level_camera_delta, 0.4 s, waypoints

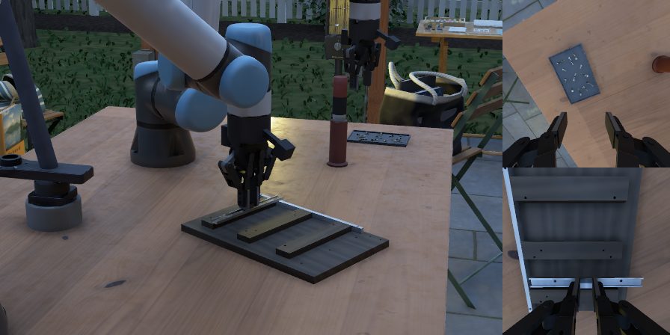R -2 491 1349, 0 100 0, -69 0 -72, 17. L 272 410 1954, 0 100 0, -63 0 -77, 55. Camera 1324, 0 31 95, 100 0 0

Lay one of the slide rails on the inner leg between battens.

R499524500500500500490 L500500500500500500500
